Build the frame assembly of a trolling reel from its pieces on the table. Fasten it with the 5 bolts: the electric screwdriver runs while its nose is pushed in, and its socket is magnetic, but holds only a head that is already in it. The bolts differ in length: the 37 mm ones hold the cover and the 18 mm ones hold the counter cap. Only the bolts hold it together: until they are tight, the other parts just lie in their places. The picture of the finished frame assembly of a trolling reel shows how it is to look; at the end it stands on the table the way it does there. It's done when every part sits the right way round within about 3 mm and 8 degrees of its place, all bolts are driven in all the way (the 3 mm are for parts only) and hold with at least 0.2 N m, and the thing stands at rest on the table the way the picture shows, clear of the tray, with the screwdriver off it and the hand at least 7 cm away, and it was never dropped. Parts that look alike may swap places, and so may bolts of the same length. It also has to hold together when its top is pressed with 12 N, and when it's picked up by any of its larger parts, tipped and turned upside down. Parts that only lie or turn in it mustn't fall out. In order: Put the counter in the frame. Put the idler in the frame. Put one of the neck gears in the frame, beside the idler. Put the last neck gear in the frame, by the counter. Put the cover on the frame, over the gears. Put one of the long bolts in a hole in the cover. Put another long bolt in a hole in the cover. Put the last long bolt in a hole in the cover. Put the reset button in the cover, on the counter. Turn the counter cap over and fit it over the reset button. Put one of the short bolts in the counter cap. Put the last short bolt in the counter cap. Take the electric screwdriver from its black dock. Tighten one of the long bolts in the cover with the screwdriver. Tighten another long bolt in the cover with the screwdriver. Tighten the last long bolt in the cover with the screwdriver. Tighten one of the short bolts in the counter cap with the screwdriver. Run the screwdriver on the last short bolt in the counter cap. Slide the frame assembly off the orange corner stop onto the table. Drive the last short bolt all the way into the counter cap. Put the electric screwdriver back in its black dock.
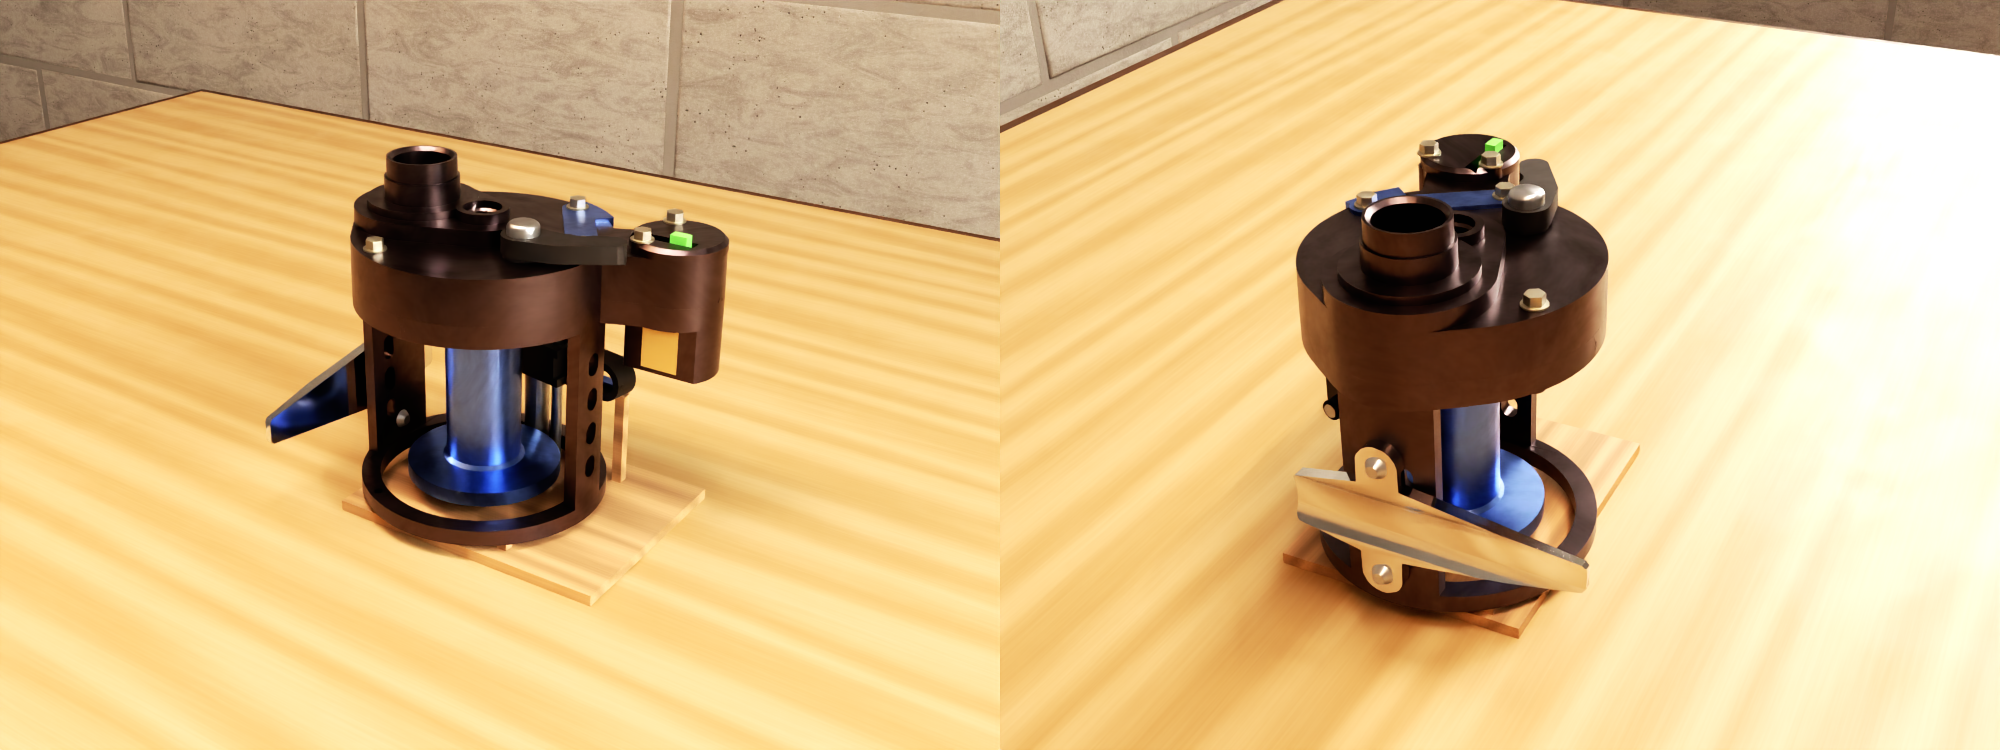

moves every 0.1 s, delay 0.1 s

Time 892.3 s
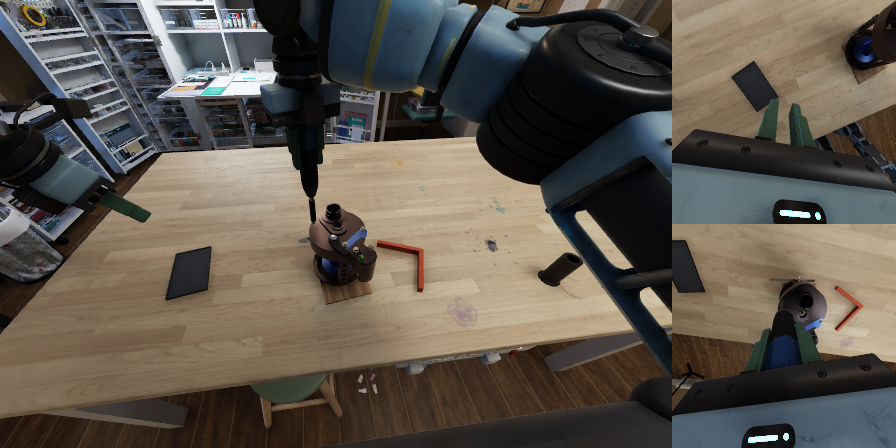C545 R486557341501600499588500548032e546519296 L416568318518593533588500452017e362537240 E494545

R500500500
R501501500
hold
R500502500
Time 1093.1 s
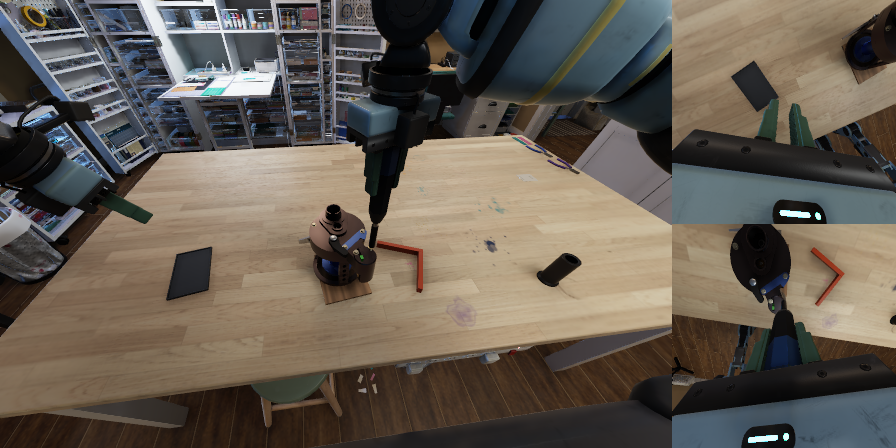C545 R518557321501600499587500549032e587519295 L416569318518593533588500452017e362537240 E494545

hold
hold
hold
hold
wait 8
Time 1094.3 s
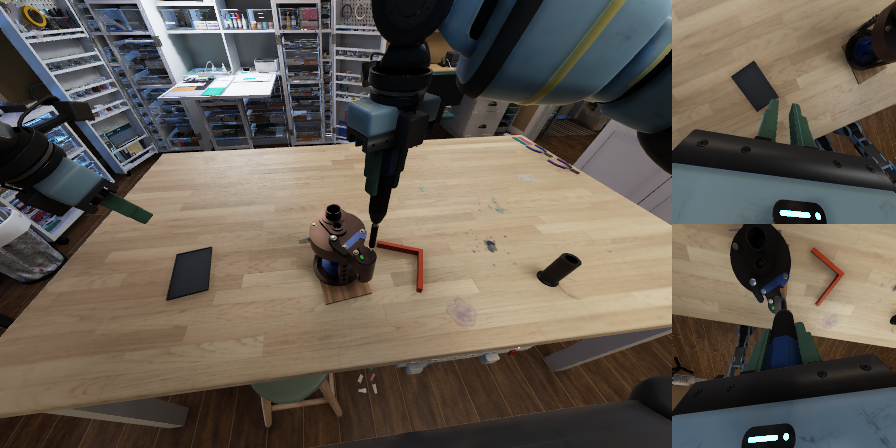C545 R518557321501600499587500549032e587519295 L416569318518593533588500452017e362537240 E494545

hold
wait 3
R500496500
R500490500
R500486500
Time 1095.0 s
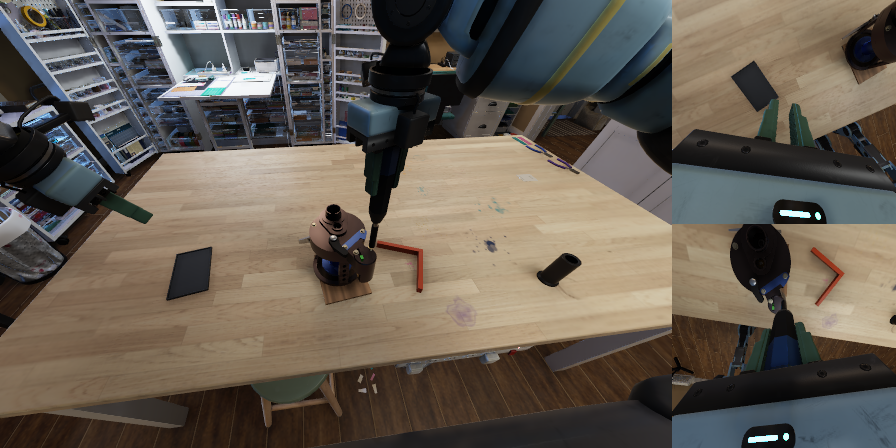C545 R518556321501600499587500549032e587519294 L416569318518593533588500452017e362537240 E494545

R500486499e498491497
R500490499
hold
R500498500
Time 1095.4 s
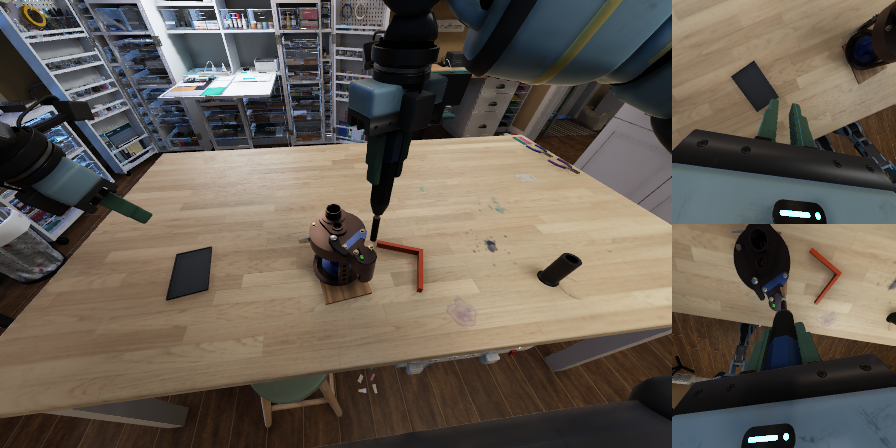C545 R518551321501600499587500549032e587516294 L416569318518592533588500452017e362537240 E494545

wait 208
R500499500
R499500501
R499502502
R499503501
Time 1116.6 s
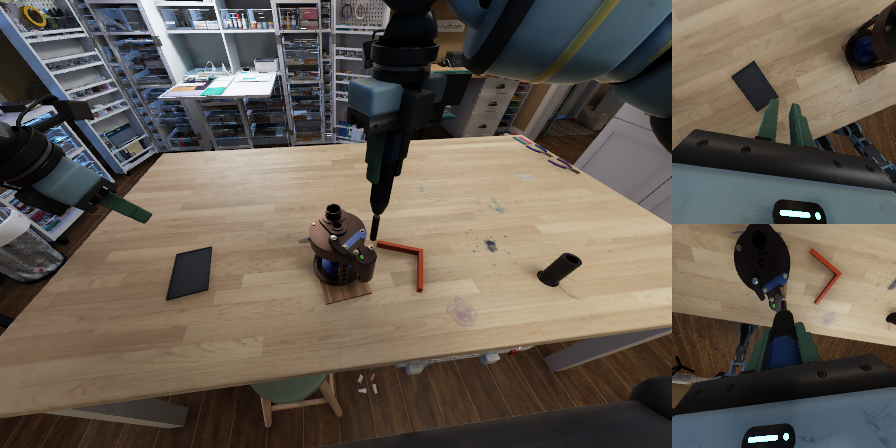C545 R518552322501600499587500549032e586516294 L416569318518593533588500452017e362537240 E494545

R500504500
R500504500
R500504500500501500500
R500504499
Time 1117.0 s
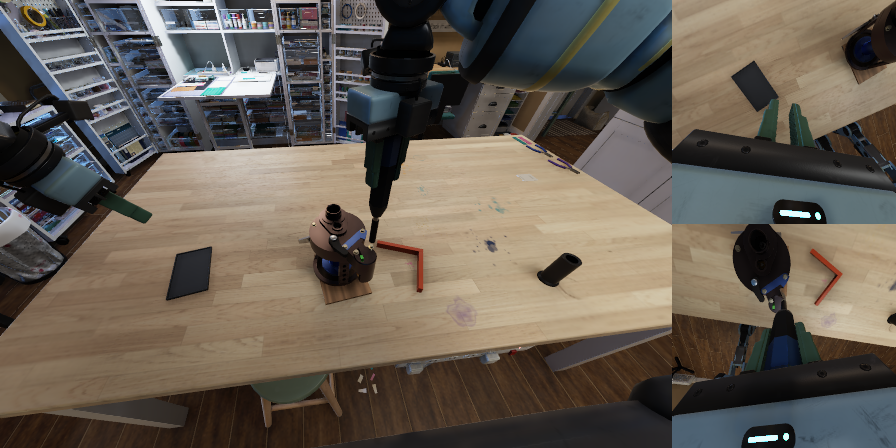C545 R518554322501600499587500549032e587518294 L416569318518593533588500452017e362537240 E494545

R500504499
R500504500
hold
R500500500
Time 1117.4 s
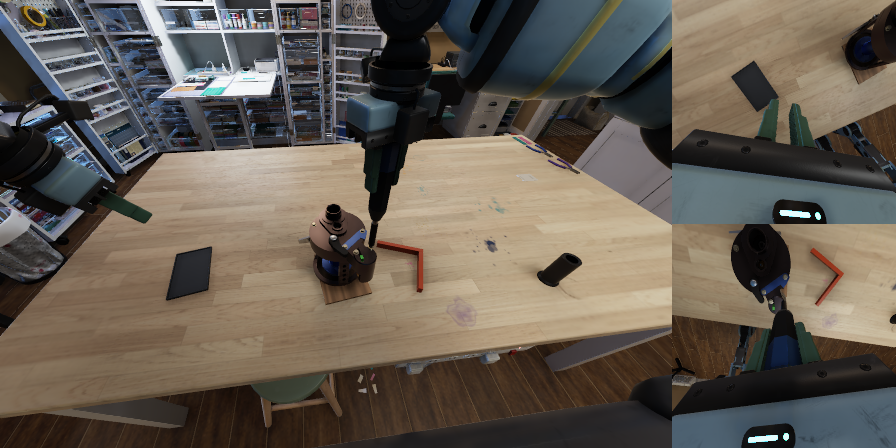C545 R518556322501600499588500548032e587519294 L416569318518593533588500452017e362537240 E494545

hold
hold
hold
hold
hold
R500499500
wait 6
R500499499
R501500499
hold
R500500500
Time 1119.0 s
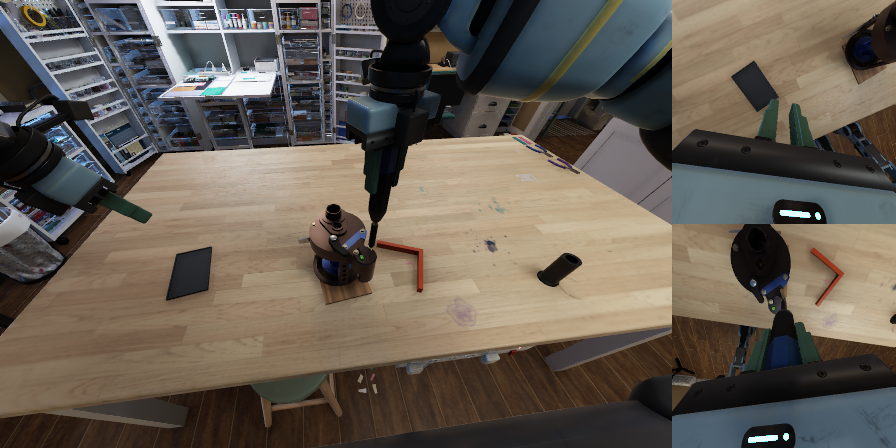C545 R518556322501600499588500548032e587519294 L416569318518593533588500452017e362537240 E494545

R500501500
hold
R500501500
R500502500
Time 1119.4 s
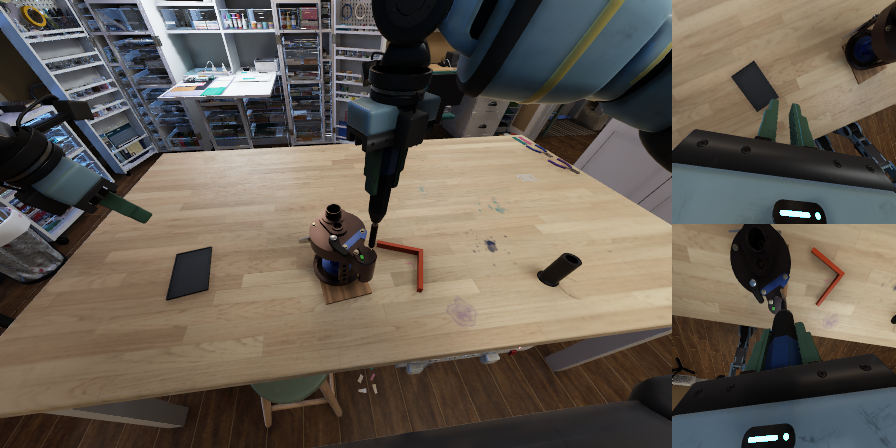C545 R518557322500600499587500548032e587519295 L416569318518592533588500452017e362537240 E494545

hold
R500503500
R500503500
R500503500
R500503500
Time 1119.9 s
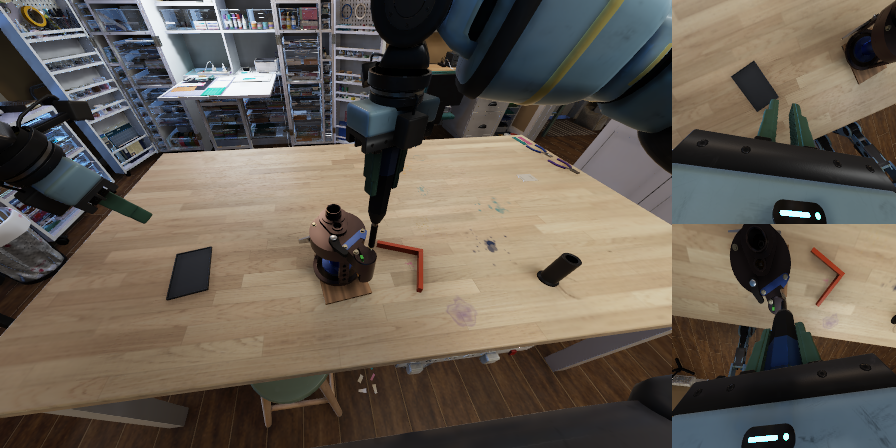C545 R518557322501600499588500548032e587519295 L416569318518592533588500452017e362537240 E494545

hold
R500503500
hold
hold
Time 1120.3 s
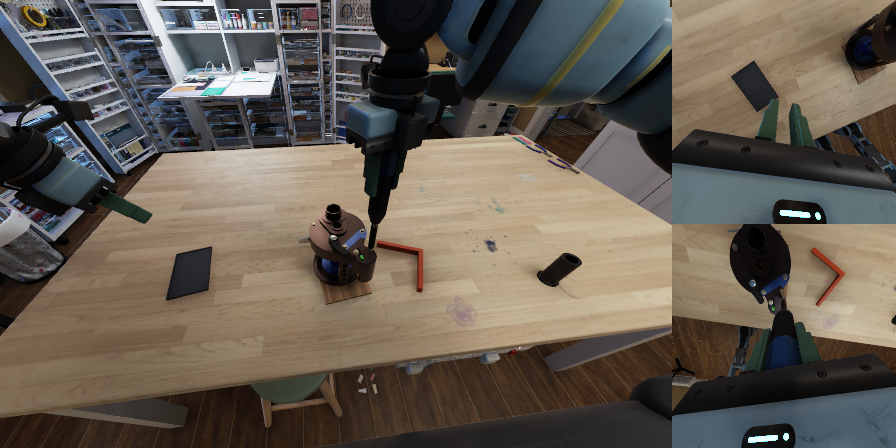C545 R518558322500600499588500548032e587519295 L416569318518593533588500452017e362537240 E494545

hold
hold
hold
hold
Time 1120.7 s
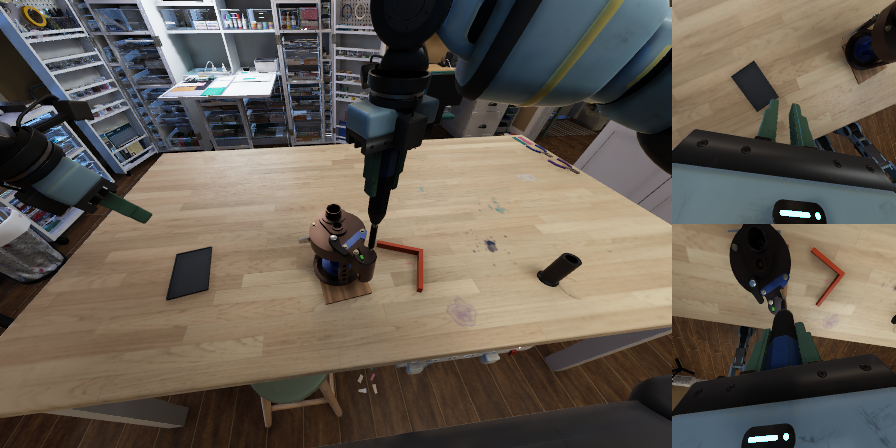C545 R518557322501600499588500548032e587519295 L416569318518592533588500452017e362537240 E494545

hold
hold
hold
hold
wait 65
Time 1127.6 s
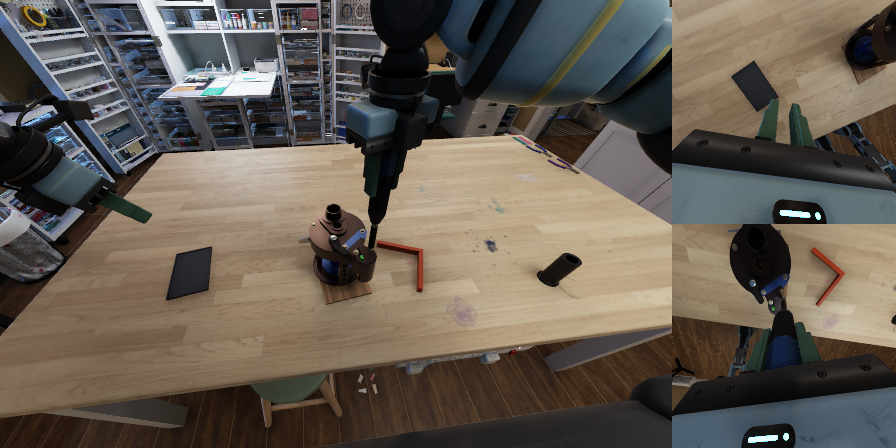C545 R518558322501600499588500548032e587519295 L416569318518592533588500452017e362537240 E494545

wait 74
R500501500501498500500
R500501500501493500500
R500500500500488500500
R500500500500486500500
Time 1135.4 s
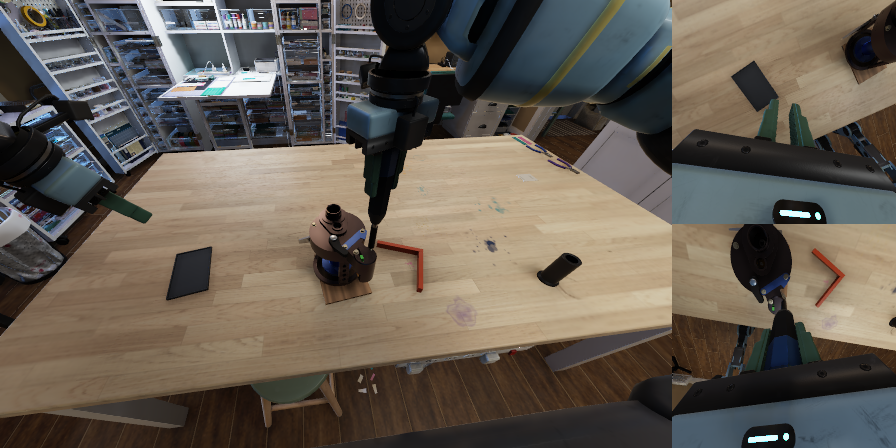C545 R518557322501600499584500554032e587520295 L416569318518592533588500452017e362537240 E494545

R500500500500486500500e501500500
R500500500500487500500
R500500500501488500500
R500500500501493500500
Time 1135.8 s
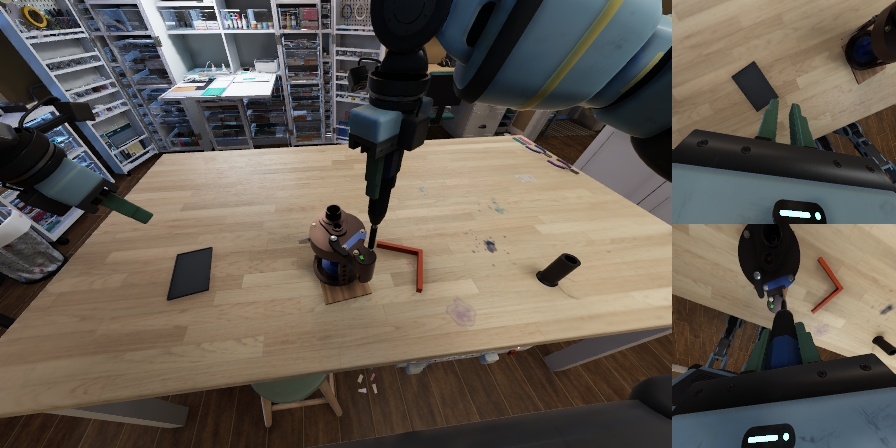C545 R518558322500600499571500570032e587521295 L415569318518593533588500452017e362538240 E494545

hold
hold
R500500500500500500500
hold
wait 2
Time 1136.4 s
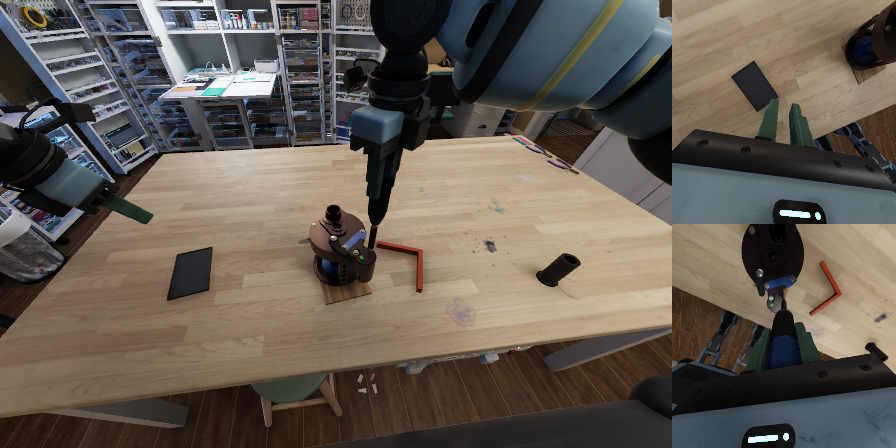C545 R518558322501600499568500573032e587521295 L415569318518592533588500452017e362537240 E494545

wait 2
R500500500500498500500
R500500500500493500500
R500500500500488500500
R500500500500486500500
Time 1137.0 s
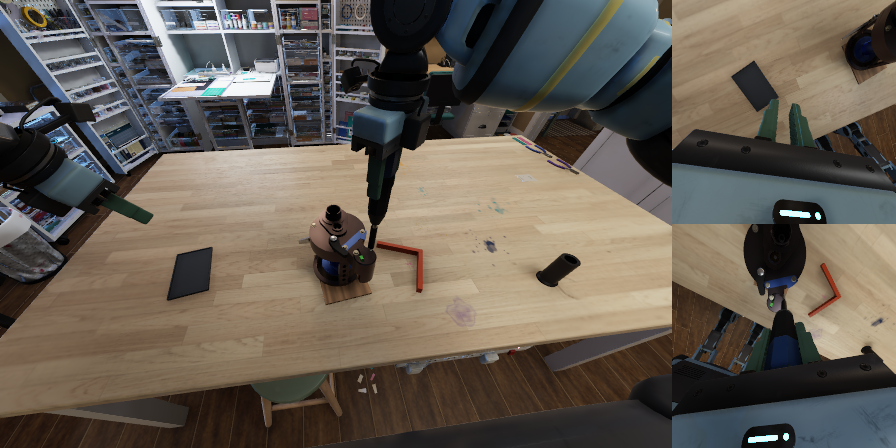C545 R518558322500600499561500580032e587522296 L415569318518592533588500452017e362537240 E494545

R500500500500486500500
R500500500500487500500
R500500500501487500500e501499499
R500500500501486500500
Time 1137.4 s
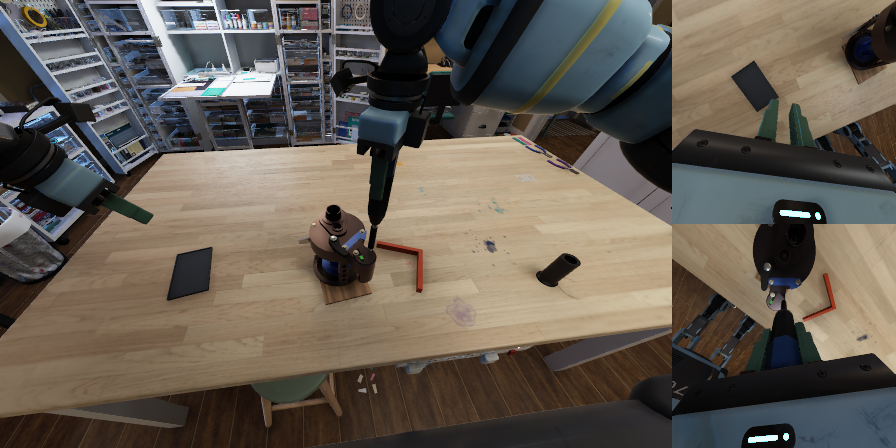C545 R518558322501600499543501590032e587522296 L415569318518592533588500452017e362537240 E494545

R500500500500488500500
R500500500500493500500
hold
hold
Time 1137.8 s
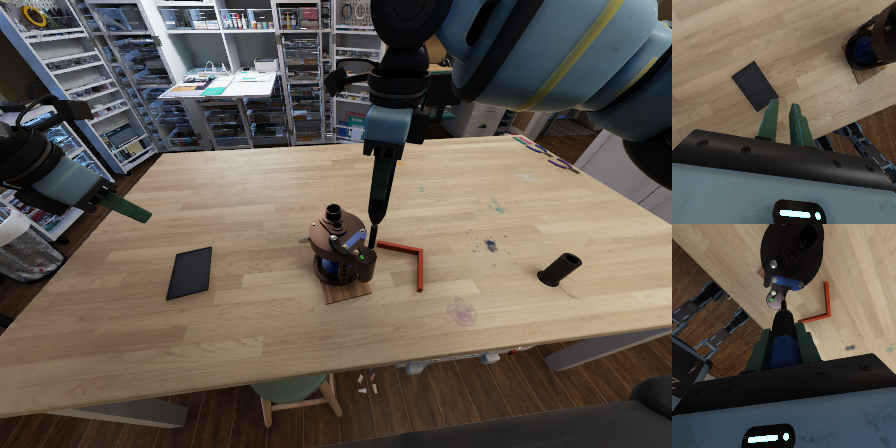C545 R518557322501600499532501595032e587522296 L416569318518592533588500452017e362537240 E494545

hold
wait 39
R500496499
R500490499e500490497
R501484499e500482494
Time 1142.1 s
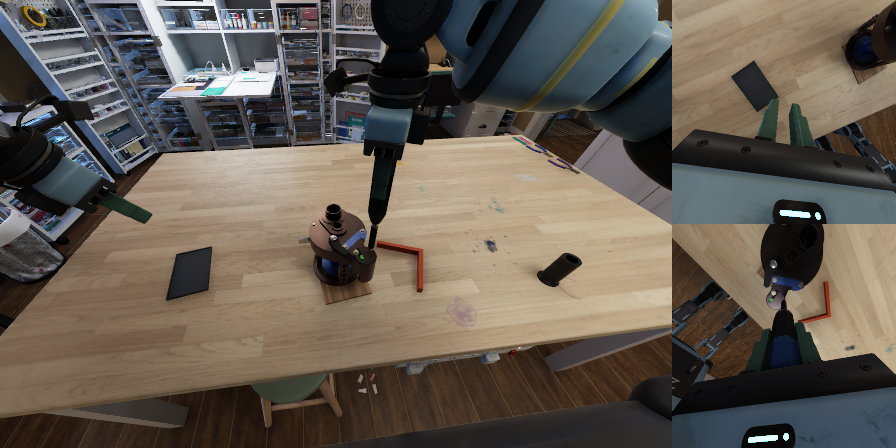C545 R518557321501600499532500595032e587521295 L416569318518593533588500452017e362537240 E494545

R501477499
R510478501500504499500
R522480505501508500500e513490492
R535484509502512500500
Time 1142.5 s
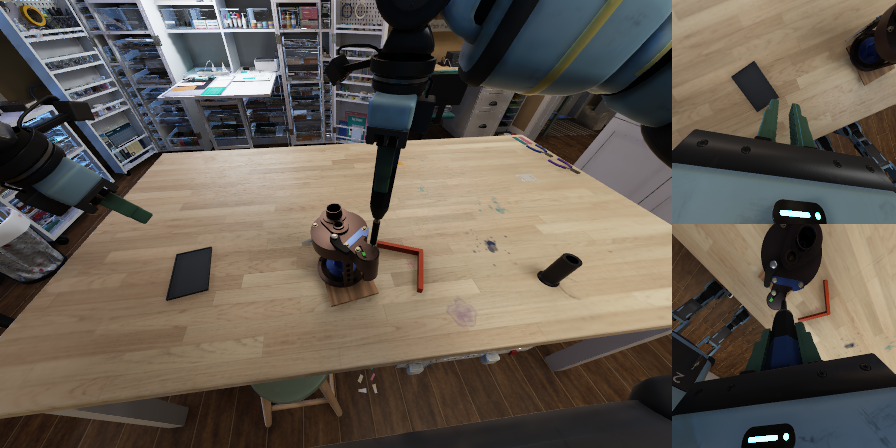C545 R520553322501600497535502593032e590518293 L416569318518593533588500452017e362537240 E494545

R542486511503515500500e529487483
R544488512502516501500
R543489513502516501500e528497484
R544490513502516501500
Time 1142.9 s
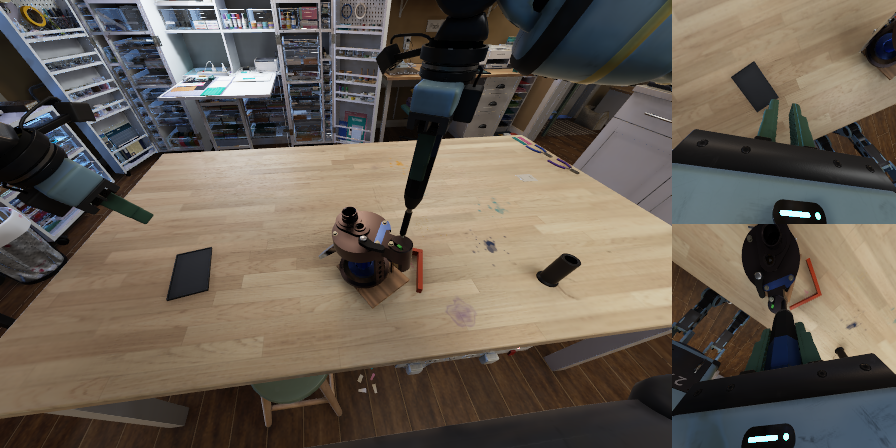C545 R538552327502600498555501584032e601516287 L415570318518593533588500452017e362538240 E494545

R545490513502517502500
R545489513502516502500e522501485
R544489514501516502500
R542488513501516502500
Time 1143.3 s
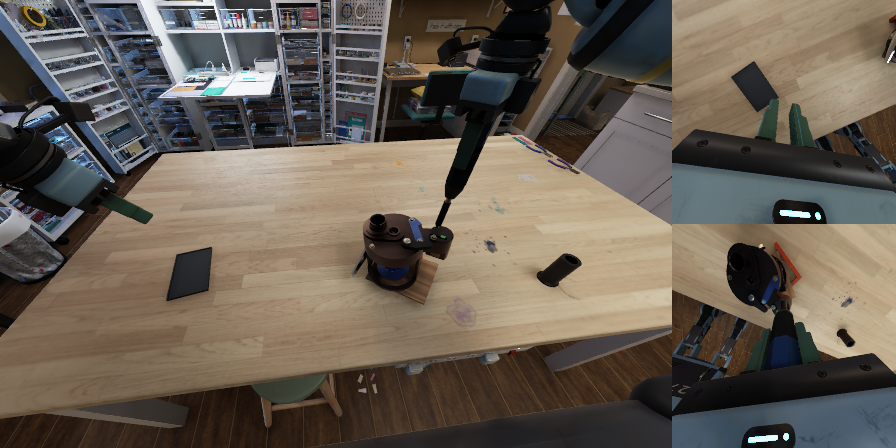C545 R558550333502600498574500568032e610517281 L415569318518593533588500452017e362537240 E494545

R540489512502515501500
R534491510503512501500
R524493507502508501500
R512494504501504501500e504497496
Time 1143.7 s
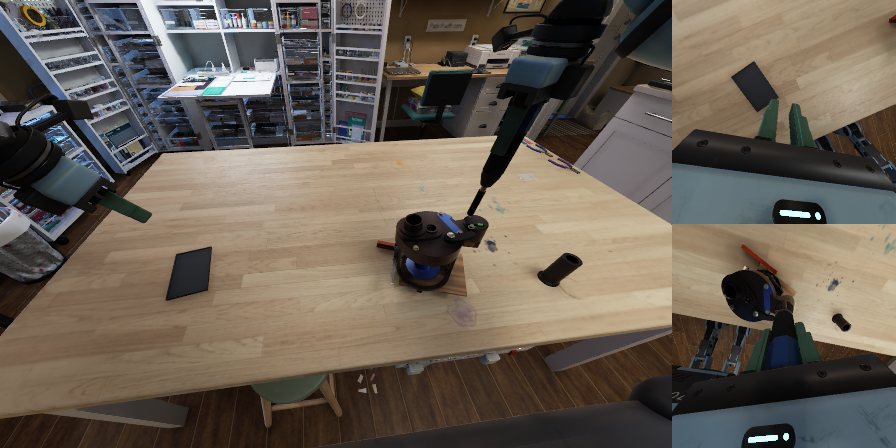C545 R575548338502600498586499551032e615519278 L415569318518593533588500452017e362537240 E494545

R503494501501502501500
R500493500
hold
hold
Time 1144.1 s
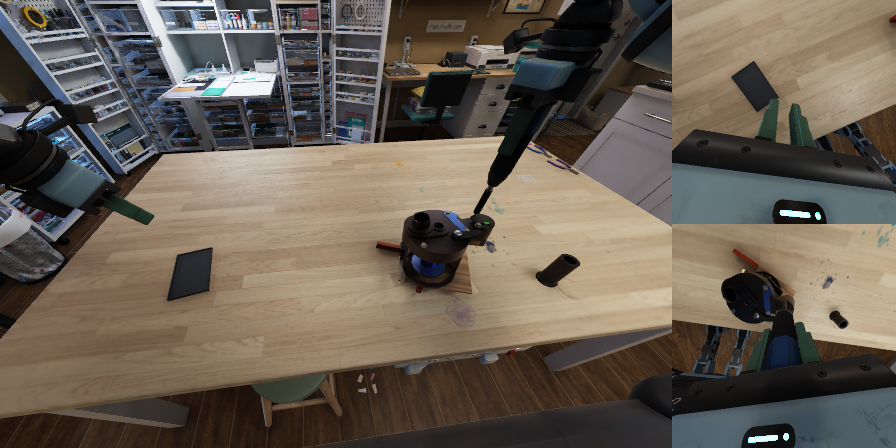C545 R577549339502600499587499549032e615519278 L415570318518593533588500452017e362538240 E494545

hold
hold
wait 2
R499494499
L504500499500501501500
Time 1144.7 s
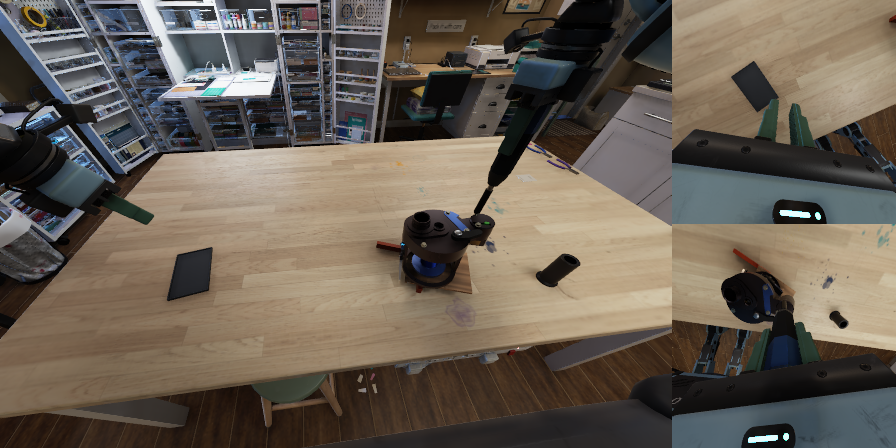C545 R577549339502600499587499549032e615519278 L415570318518593533588500452017e362538240 E494545

L513502499500504502500
L524503500499507503500
L533505499498510505500
L540506499498512506500
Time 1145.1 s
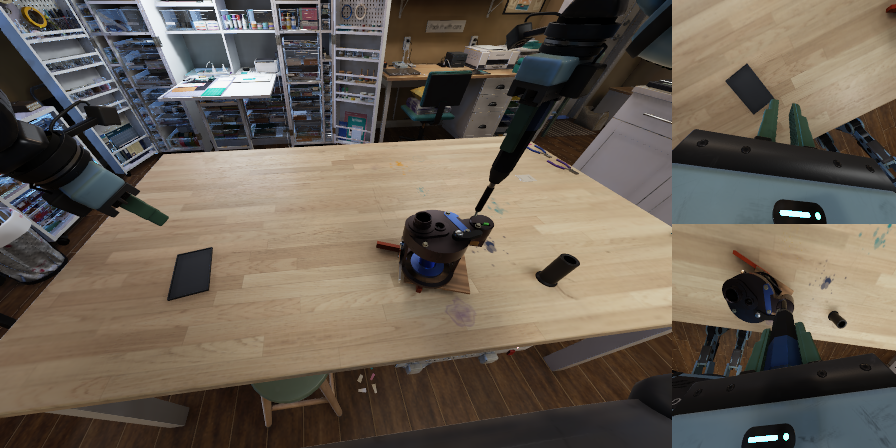C545 R577548340501600500587499549032e616519279 L425571319517594530583503444017e365537247 E494545

L545507501498514506500
L547507502498514506500
L546506502498514506500e528492533
L545505501498514505503
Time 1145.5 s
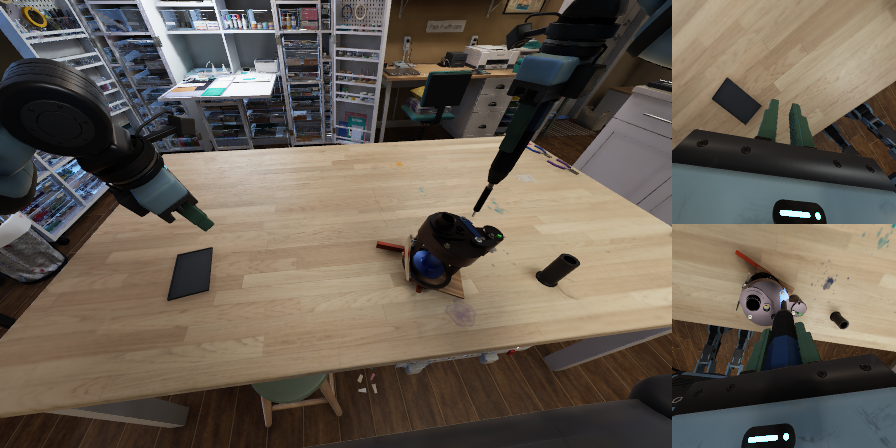C545 R577549340500600499587500549032e616519279 L445575319514596524568508427017e376535262 E494545

L545505501498514505500
L544508501497514505496
L545505501497514505500e537495527
Re499503500 L545505500497514505500
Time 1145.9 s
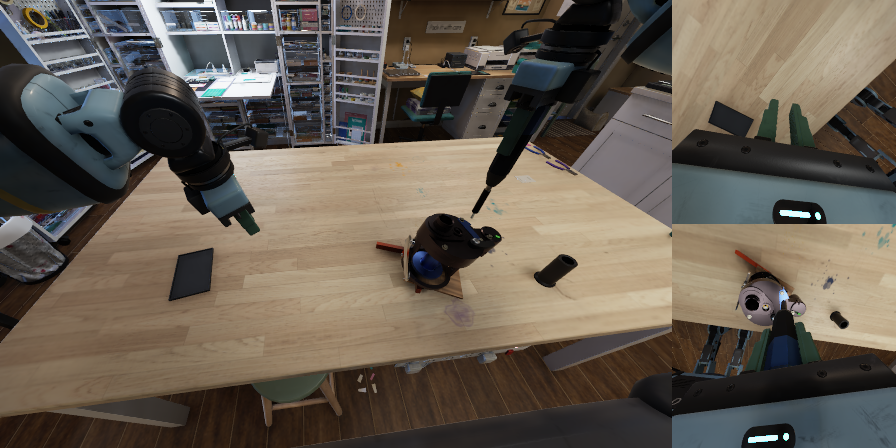C545 R577550340501600499587500549032e616520279 L465579320510598517550509414015e392535275 E494545

L545505499498515504500e540496522
Re499502500 L544506499497515504500
L545503501498514503500e543495517
Re499505501 L544511500496514504500
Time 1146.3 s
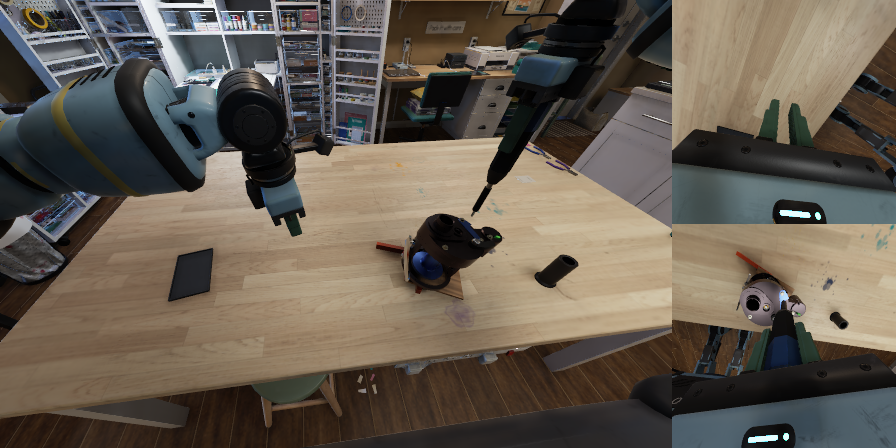C545 R577549339501600499587500549032e616519279 L485581319507599510529507405015e411533284 E494545

L546502504497515503500e548497512
Re500503500 L545507502496515503500
L545502503497514502500e550499506
Re499505501 L542510500496513503500
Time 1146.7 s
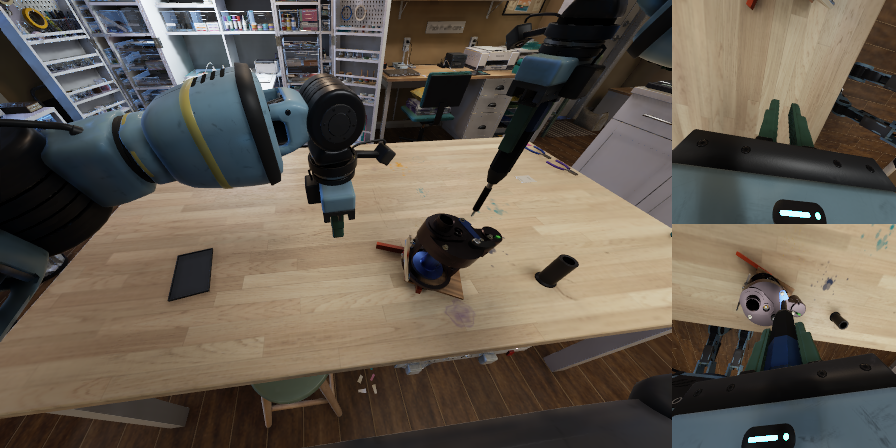C545 R577550340501600498587500549032e616519279 L504583321504600503507502400015e433535289 E494545

L539506502498513502500e545501500
L529515500498510502500
L516511502500505501500
L504516500
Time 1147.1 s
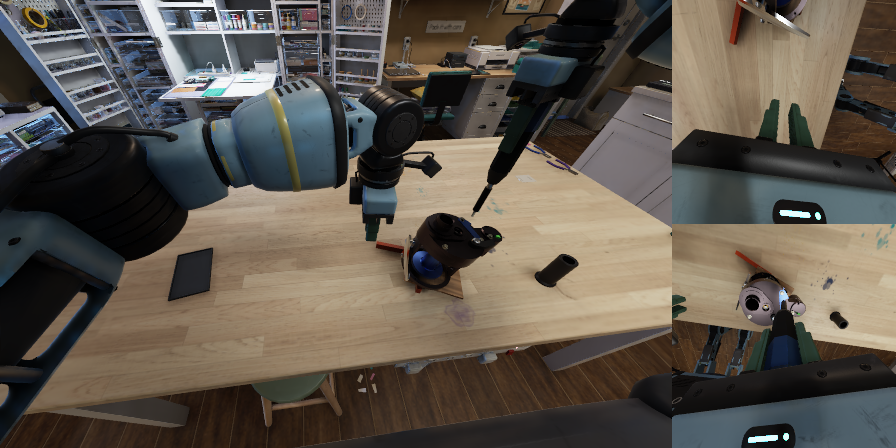C545 R577549340500600499587500549032e615519279 L517587321501600500493500400015e448537289 E494545

hold
L500501500500500499500
hold
hold
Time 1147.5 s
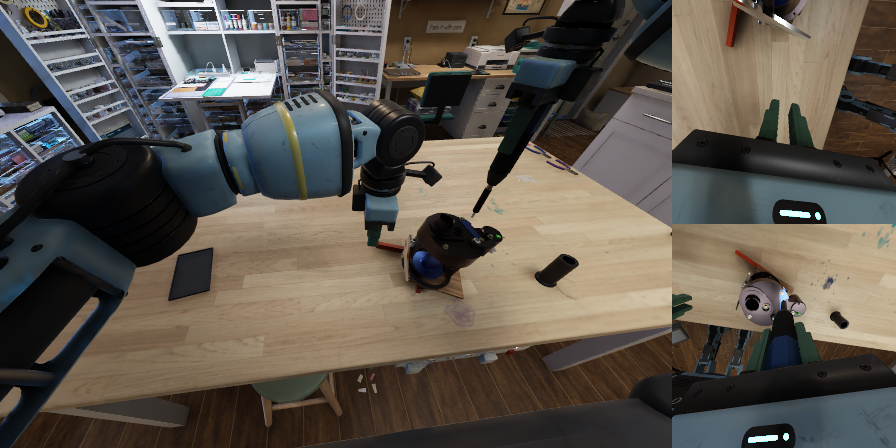C545 R577549340501600499587500549032e616519279 L518589322501600499492500400015e448538289 E494545

L499500500
hold
hold
hold
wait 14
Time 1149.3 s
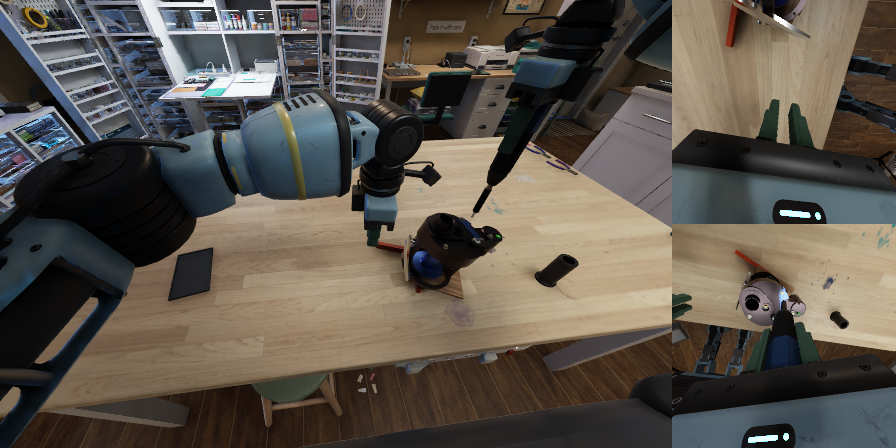C545 R577549340501600499587500549032e616519279 L517589322501600500492500400015e448538289 E494545

hold
hold
hold
hold
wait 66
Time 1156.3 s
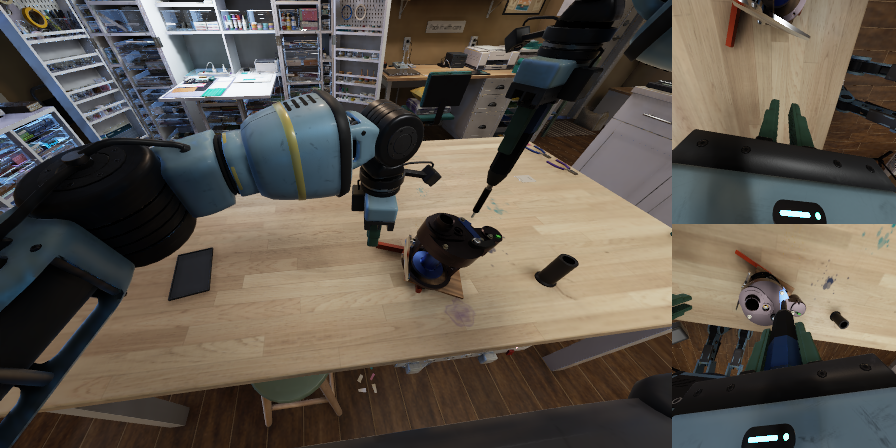C545 R577549340501600499587500549032e616519279 L517589322501600500492500400015e448538289 E494545

hold
hold
hold
hold
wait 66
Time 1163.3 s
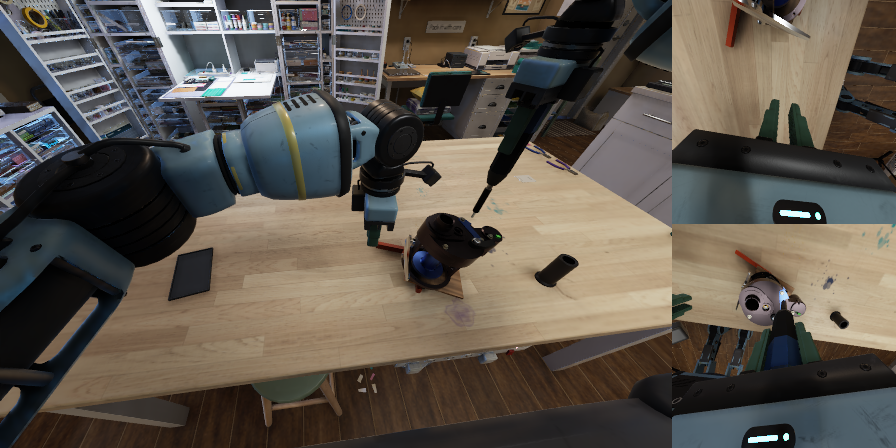C545 R577549340501600499587500549032e616519279 L517589322501600500492500400015e448538289 E494545

hold
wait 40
R503496500 L499494499
R507493501 L498484499500498501508
R511490501 L494479500501493501500
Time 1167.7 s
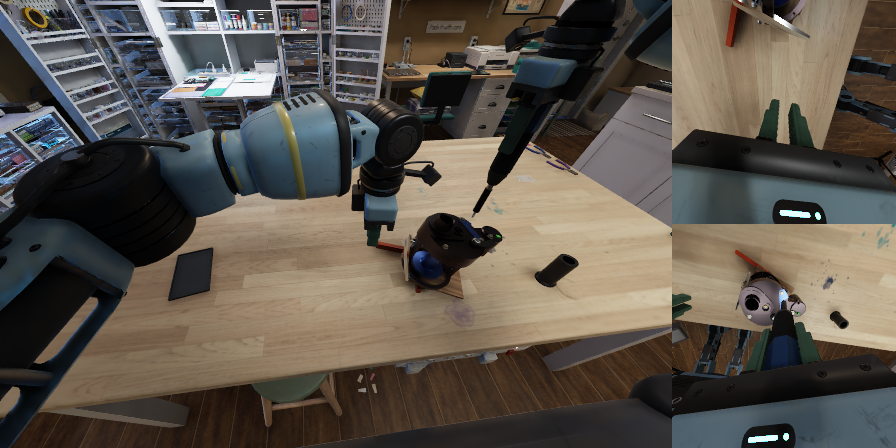C545 R578548340501600499587500549032e616519278 L517587321501600500493500400015e448536289 E494545

R514489501 L488481500501486502511
R513489501 L482485501501480502500
R510491501 L480490501501477503506
R507493500 L479492501501475503500e485490499
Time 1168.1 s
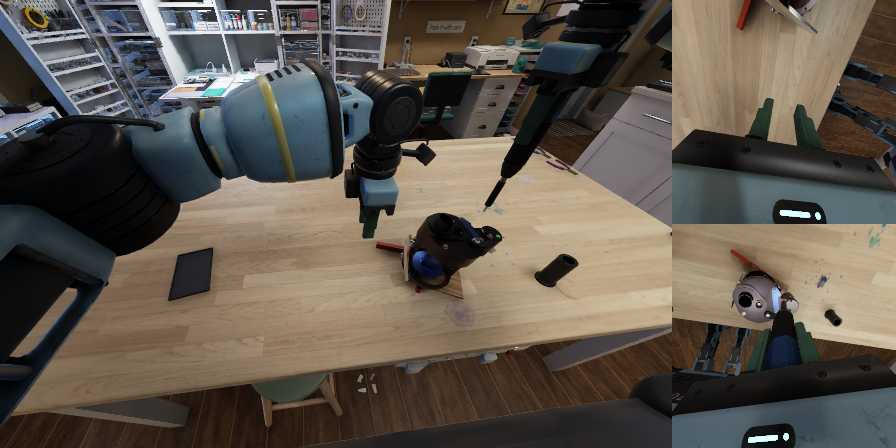C545 R583544340500600499587500549032e616518277 L511580322498600501517501401036e443532289 E494545

L478493501502475503510
L478493501502476503500
L479493501502477502506
L480493501503476502500
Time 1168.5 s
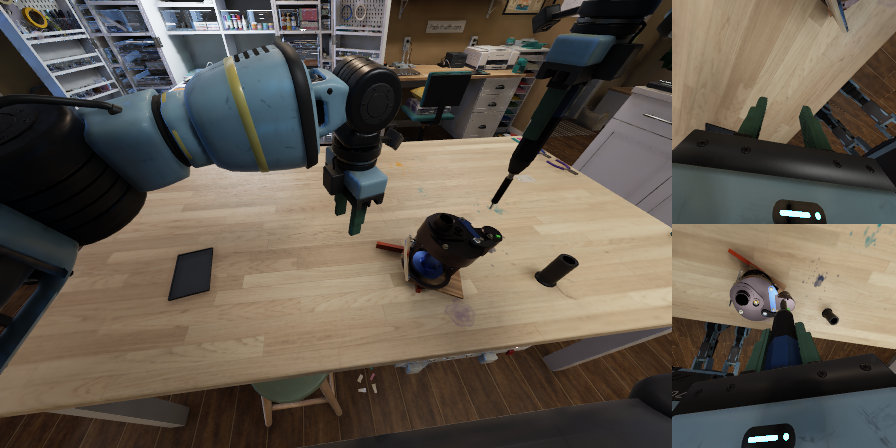C545 R585543340500600499587500549032e616518277 L501576322493600502555506417052e436528288 E494545

L479493501503475503504
L477492501503474503500e486489496
Re501499499 L476492501504473503500
L475492500505472503500
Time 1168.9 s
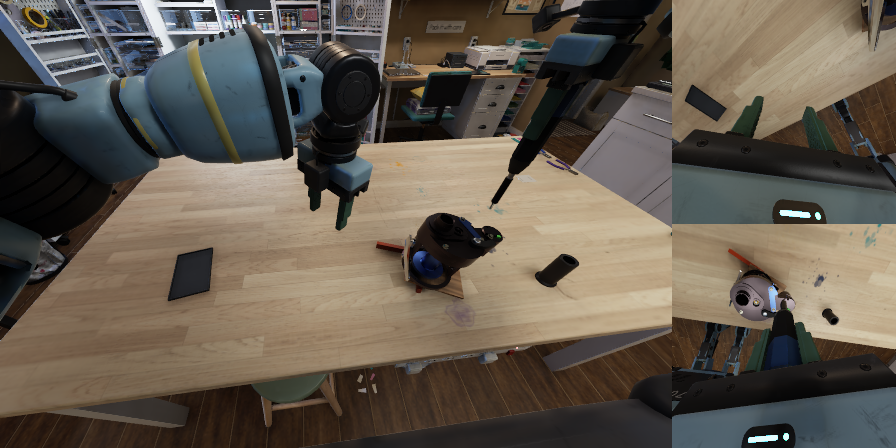C545 R585543340501600499587500549032e616517277 L493573322488599503580511441056e430523286 E494545

R499498500501500501500 L476491500505472502500
R500502500 L479496500504476502500
L486493501503483501500
L492496500502490501500
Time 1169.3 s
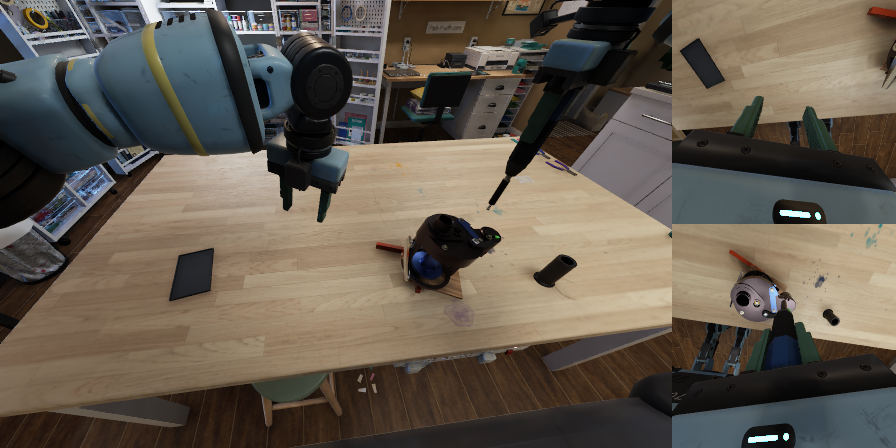C545 R584544341500600500587500549032e617519277 L483571323483599505595517476056e424522285 E494545

hold
hold
L500500500
hold
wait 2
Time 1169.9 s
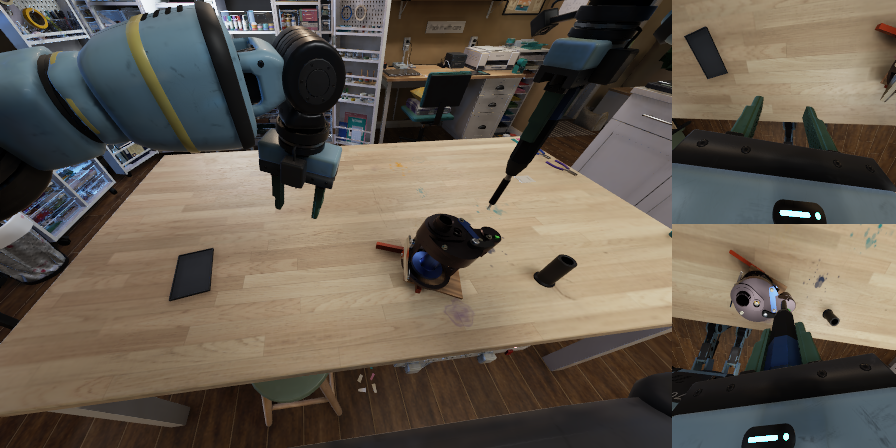C545 R584544341500600500587500549032e617519277 L482570323483598505597518481056e423521285 E494545

hold
B500498500
B500495500
B500491500
B500487500
B500484500
